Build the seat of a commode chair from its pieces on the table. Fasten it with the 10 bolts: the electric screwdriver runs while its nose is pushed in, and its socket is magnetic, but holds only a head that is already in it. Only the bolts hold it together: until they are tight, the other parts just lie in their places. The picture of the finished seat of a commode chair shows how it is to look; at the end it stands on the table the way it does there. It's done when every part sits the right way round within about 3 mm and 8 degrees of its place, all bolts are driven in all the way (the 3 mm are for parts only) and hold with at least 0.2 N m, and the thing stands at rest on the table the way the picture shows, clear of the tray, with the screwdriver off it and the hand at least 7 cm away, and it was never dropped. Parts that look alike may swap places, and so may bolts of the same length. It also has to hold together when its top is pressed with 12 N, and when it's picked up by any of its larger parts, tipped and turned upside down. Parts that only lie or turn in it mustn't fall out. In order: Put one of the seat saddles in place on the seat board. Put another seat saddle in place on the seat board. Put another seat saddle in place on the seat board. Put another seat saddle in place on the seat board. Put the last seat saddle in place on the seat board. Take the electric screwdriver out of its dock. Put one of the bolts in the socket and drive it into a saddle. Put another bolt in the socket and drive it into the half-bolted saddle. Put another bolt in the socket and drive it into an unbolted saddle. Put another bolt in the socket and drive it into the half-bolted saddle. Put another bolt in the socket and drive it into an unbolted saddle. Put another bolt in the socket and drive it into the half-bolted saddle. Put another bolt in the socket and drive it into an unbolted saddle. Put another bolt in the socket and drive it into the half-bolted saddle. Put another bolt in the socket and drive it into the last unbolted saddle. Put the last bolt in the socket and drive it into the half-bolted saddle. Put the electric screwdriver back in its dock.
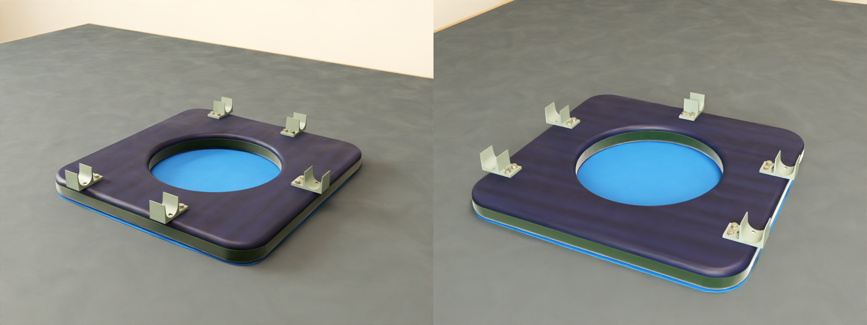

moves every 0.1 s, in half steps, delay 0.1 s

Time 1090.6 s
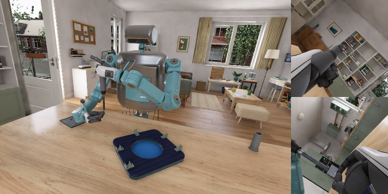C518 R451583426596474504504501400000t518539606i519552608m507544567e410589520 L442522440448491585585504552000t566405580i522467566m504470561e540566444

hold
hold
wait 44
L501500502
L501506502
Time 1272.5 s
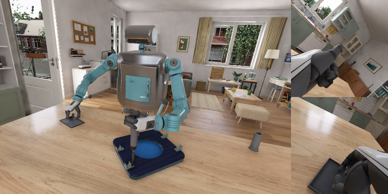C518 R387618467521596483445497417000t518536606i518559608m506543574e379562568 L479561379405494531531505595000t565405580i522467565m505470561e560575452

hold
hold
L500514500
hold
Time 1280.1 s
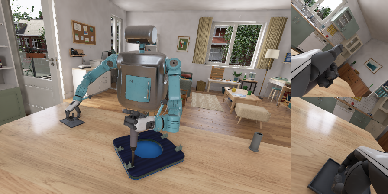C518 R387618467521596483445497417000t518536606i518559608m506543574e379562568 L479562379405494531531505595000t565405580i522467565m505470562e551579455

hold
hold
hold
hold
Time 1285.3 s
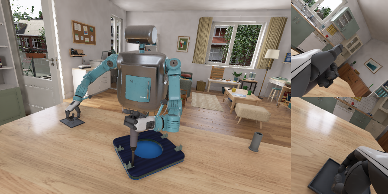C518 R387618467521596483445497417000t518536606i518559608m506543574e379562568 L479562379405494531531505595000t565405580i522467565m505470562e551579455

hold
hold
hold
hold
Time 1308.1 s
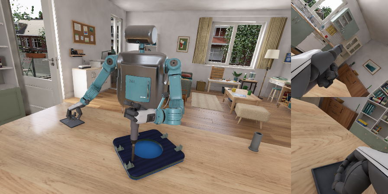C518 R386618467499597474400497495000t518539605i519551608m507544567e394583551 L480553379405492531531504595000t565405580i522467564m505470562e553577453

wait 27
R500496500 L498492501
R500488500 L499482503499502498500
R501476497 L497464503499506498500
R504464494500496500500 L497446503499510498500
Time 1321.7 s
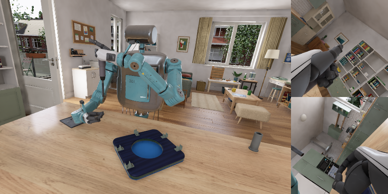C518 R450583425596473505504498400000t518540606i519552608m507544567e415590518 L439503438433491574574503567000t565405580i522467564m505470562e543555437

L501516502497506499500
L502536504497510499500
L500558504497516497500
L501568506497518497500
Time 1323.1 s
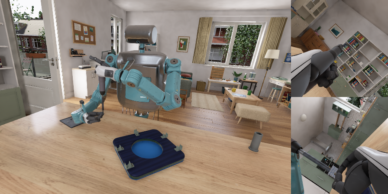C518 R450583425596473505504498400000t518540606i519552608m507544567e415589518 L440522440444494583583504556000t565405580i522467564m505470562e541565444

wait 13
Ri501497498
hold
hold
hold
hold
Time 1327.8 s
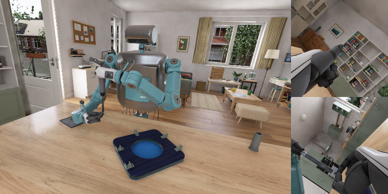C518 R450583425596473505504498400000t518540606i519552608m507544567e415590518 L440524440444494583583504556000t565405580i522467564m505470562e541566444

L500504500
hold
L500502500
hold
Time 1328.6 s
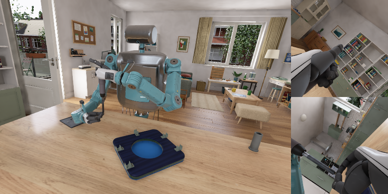C518 R450583425596473505504498400000t518540606i519552608m507544567e415590518 L439525439439495579579503562000t565405580i522467564m505470562e543567445

L497498499498496501500
L501500502499506498500
L503500503499512498500
L505500502498514501500
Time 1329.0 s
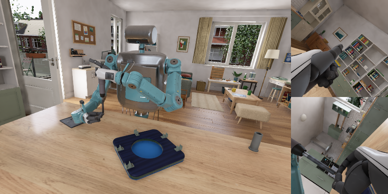C518 R450583425596473505504498400000t518540606i519552608m507544567e414590518 L439525439440495580580503560000t565405580i522467564m505470562e543567444

L505502502498514501500
L504500505499512498500
L501500502499504498500
L498498501498496501500
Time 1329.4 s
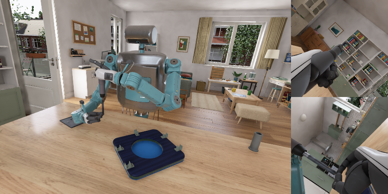C518 R450583425596473505504498400000t518540606i519552608m507544567e414590518 L440525440446494584584504554000t565405580i522467564m505470562e541566444

L497496499498490501500
L497494499499490498500
L497492499
L500492500
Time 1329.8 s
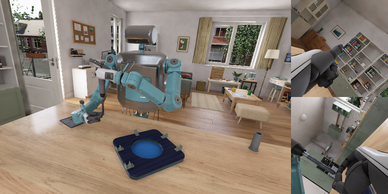C518 R450583425596473505504498400000t518540606i519552608m507544567e414590518 L439524440441495581581503559000t565405580i522467564m505470562e542566444

L500494500
hold
hold
hold
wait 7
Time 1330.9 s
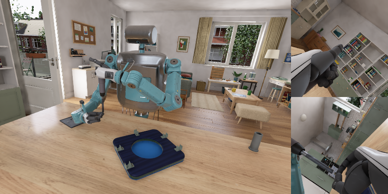C518 R450583425596473505504498400000t518540606i519552608m507544567e414590518 L439524440441494581581503559000t565405580i522467564m505470562e542566444

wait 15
L500494500
L500490500
L500486500
L501486502
L501490502
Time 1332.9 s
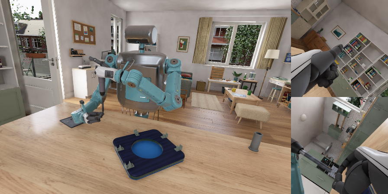C518 R450583425596473505504498400000t518540606i519552608m507544567e414590518 L439522440441494581581504559000t565405580i522467564m505470562e542565443

hold
L500498500
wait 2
Rt501502498
hold
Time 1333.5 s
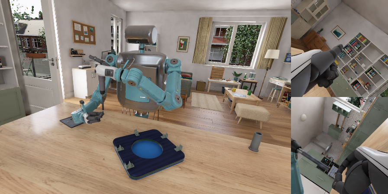C518 R450583425596473505504498400000t518540606i519552608m507544567e414590518 L439521440441495581581504559000t565405580i522467564m505470562e542565443

hold
hold
hold
hold
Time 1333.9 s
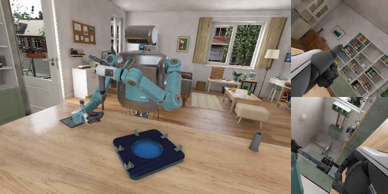C518 R450583425596473505504498400000t518540605i519552608m507544567e414590518 L439521440441494581581503559000t565405580i522467564m505470562e542565443

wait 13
Rt500502499
hold
hold
hold
hold
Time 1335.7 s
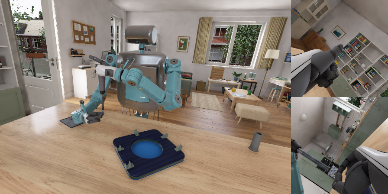C518 R450583425596473505504498400000t518540606i519552608m507544567e414590518 L439521440441494581581504559000t565405580i522467564m505470562e542565443

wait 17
L500500500
L500506500
L500514500
L500514500e508504503
L500510500
L500506500
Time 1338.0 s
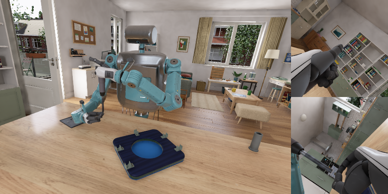C518 R450583425596473505504498400000t518540606i519552608m507544567e414590518 L439524440441494581581504559000t565405580i522467564m505470562e543566444

L500506500
hold
hold
L501500502
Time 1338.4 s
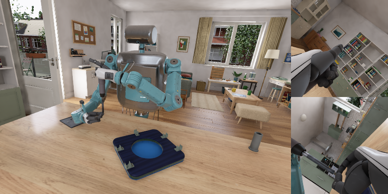C518 R450583425596473505504498400000t518540606i519552608m507544567e415590518 L439525440441494581581503559000t565405580i522467564m505470562e543566444

hold
L501502502497504499500
L503500501498508501500
L503498503500512500500
L503500501499512498500
L502500499499502498500
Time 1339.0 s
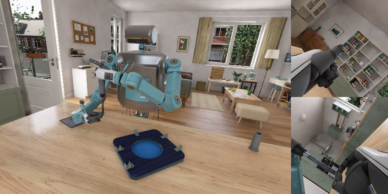C518 R450583425596473505504498400000t518540605i519552608m507544567e415590518 L440525440447494584584504554000t565405580i522467564m505470562e541566444

Rt500502500 L499500498498492501500
L497500499498486501500
Ri500497498 L495500498499486498500
L494502496499486498500
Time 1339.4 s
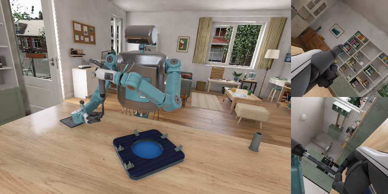C518 R450583425596473505504498400000t518540606i519552608m507544567e415590518 L439525440442495581581504558000t565405580i522467564m505470562e543567444

L495502498498488501500
L497500499498496501500
L503498501499504498500
L503496503499510498500
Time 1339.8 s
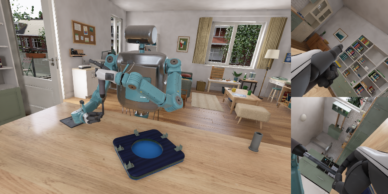C518 R450583425596473505504498400000t518539606i519552608m507544567e415590518 L438526439438495578578504563000t565405580i522467564m505470562e544567445

L503492503498510501500
L501490502
L501490502
hold
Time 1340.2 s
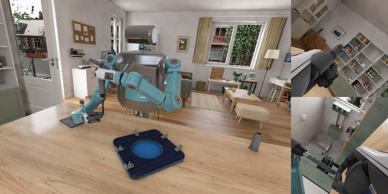C518 R450583425596473505504498400000t518539607i519552608m507544567e414590518 L439524440442494581581504559000t565405580i522467564m505470562e542566444

L500496500
Rt500503498i500498499
hold
hold
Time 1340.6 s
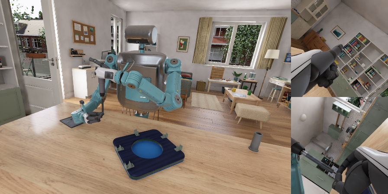C518 R450583425596473505504498400000t517540606i519550607m507544567e415590518 L439524440442495581581504559000t565405580i522467564m505470562e542566444

hold
hold
Ri500499500
hold
hold
hold
Rt501502498
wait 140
Rt501502499
Rt500501500
Rt500499500i500501500
Rt500498500i500502500
Rt500497500i499503500
Rt500497500i499503500
Rt500496500i499507500m500500502
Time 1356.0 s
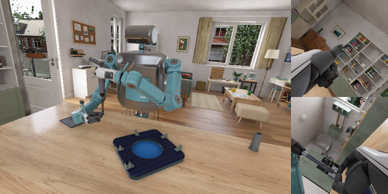C518 R450583425596473505504498400000t517537606i519553607m507544567e415590518 L439524440442495581581504559000t565405580i522467564m505470562e542566444

Rt500498500m500499504
hold
Rm500499504
Rm499500502
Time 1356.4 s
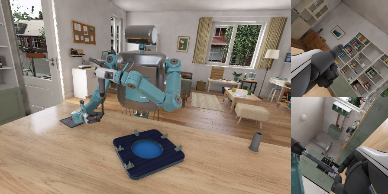C518 R450583425596473505504498400001t517535606i518559607m507543571e415590518 L439524440442494581581504559000t565405580i522467564m505470562e542566444

R498500501m499500502
R496502500m500500502 L501496502
R489506500 L501490502
R477510503499496503500 L502486499
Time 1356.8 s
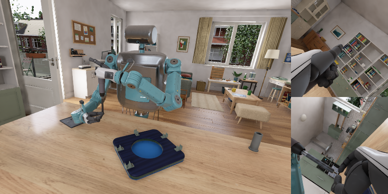C518 R449584425596473505504498400001t517535606i518559607m506543574e414590517 L439523440442494581581504559000t565405580i522467564m505470562e542566444

R464510507498486510500t500502499i500498499m500501498 L503490501
R451504513497476519500m500500497 L507502501499496498500
R441496524494464531500m500500497 L518522501500492500500
R436490534491452539500t501501500i500499500m500500497 L535538500500490500500
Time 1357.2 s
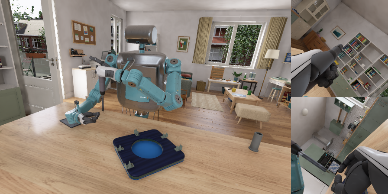C518 R441585428597482517517497401000t517536605i519558607m507543572e405583511 L440523440440495580580504560000t565405580i522467564m505470562e545567444

R434488540486446543500m500500497 L555542502500488500500e570530524
R435490542480442544500 L575534502500488500500
R437492545475440542500t500499501i500501501m500500502 L593518503500492500500
R441496544474444535500 L596506504499496498500
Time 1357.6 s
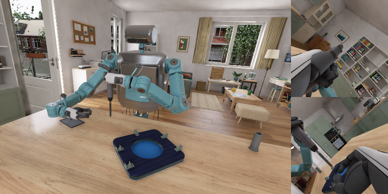C518 R427585437584515553554497416000t518537606i519557607m507543569e396566496 L453531440433494574574504567000t565405580i522467564m505470562e561573450

R451502537475452528500 L582498503
R461506530476458524500m500500502e490440463 L568496505499500498500
R466508528476460519500m500500502 L563496503500500500500
R463512529475462518500m500500502e484444479 L564498502500498500500
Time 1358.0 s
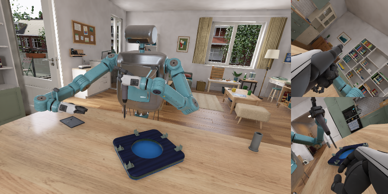C518 R416586446557540571579497439000t518536606i519558608m507543572e393553488 L470531440432494573573503569000t565405580i522467564m505470562e575573455

R461514530474464516500m500500502 L564498502
R455516533472462517500e480466500 L567500503
R451524539467454514500 L578498503498498501500
R445530548460448513500 L593498503
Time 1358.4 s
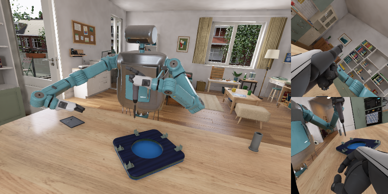C518 R406590452531560574593497463000t518536607i519558608m507543574e389546488 L484531441430493572571503570000t565405580i522467564m505470562e587572462

R441540554456444509500 L605498504500498500500
R439546555454444505500e447494554 L605502506499498498500
R439552555454444500500 L597512503499496498500
R437554556455444496500 L589526503498494501500
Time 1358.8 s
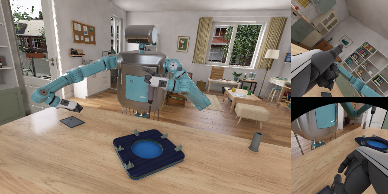C518 R393600463501583556600497504000t518536607i519558608m507543574e378545500 L505531442428494569569503572000t565405580i522467564m505470562e601570475

R440558553459450492500 L569546503498492501500
R448556545467456488500 L550562504500490500500
R461550535476468491500 L531570502500490500500
R474542525487480495500 L519572498500492500500
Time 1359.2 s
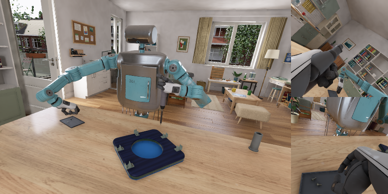C518 R381612472491595530592496539000t518536607i519558608m507543574e372547511 L518542442423493563563503577000t565405580i522467564m505470562e603574490

R486532513494490496500 L508560499
R493520505497498499500 L502548499
R499510503 L500532500
L501518502
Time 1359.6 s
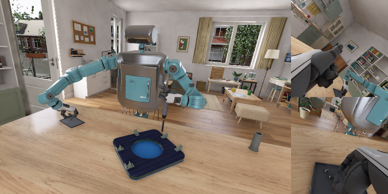C518 R378618475491596525590497544000t518536607i519558608m507543574e372548512 L520554442421492561561504579000t565405580i522467564m505470562e601578495

L501508502
hold
hold
hold
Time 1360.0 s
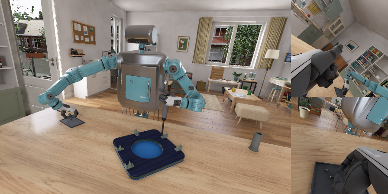C518 R378618475491596525590497544000t518536607i519558608m507543574e372548512 L520556442421493561561504579000t565405580i522467564m505470562e600578496

hold
hold
hold
hold
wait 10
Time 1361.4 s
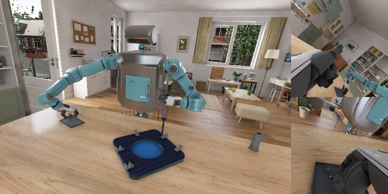C518 R378618475491596525590497544000t518536607i519558608m507543574e372548512 L520555442421493562561504579000t565405580i522467564m505470562e600578496

hold
hold
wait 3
L499498503
L498500505
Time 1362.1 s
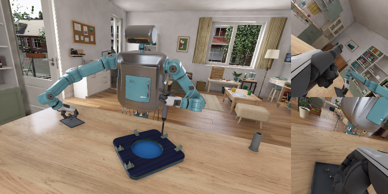C518 R378618475491596525590497544000t518536607i519558608m507543574e372548512 L520555442422493562561504579000t565405580i522467564m505470562e600578496

L499502507
L500504504
L499504503
L500504500
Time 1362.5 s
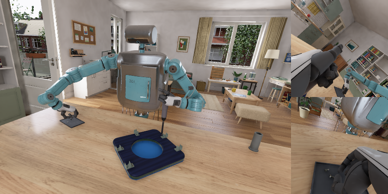C518 R378618475491596525590497544000t518536607i519558608m507543574e372548512 L520556443421493561561504579000t565405580i522467564m505470562e600578497

L500504500
L502504499
L502504499
L502506499
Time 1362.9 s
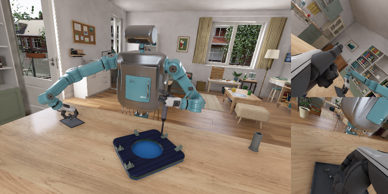C518 R378618475491596525590497544000t518536607i519558608m507543574e372548512 L520557443421493561561504579000t565405580i522467564m505470562e600579497

L502506499
L500498500
hold
hold
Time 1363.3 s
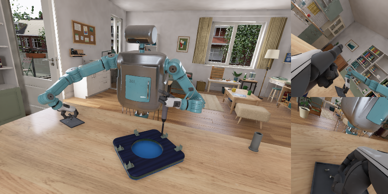C518 R378618475491596525590497544000t518536607i519558608m507543574e372548512 L520558443421493562561504579000t565405580i522467564m505470562e600579497

L500500500
hold
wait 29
L502498499
L501494497
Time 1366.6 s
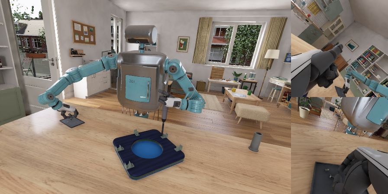C518 R378618475491596525590497544000t518536607i519558608m507543574e372548512 L520558443421493562561504579000t565405580i522467564m505470562e600579497

L501492497
hold
L500500500
L500502500
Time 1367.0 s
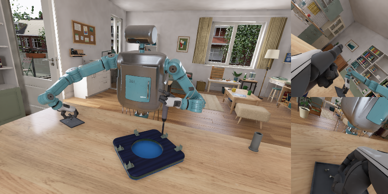C518 R378618475491596525590497544000t518536607i519558608m507543574e372548512 L520557442421493562561504579000t565405580i522467564m505470562e600578496

L500504500
L500504500
L500506500
hold
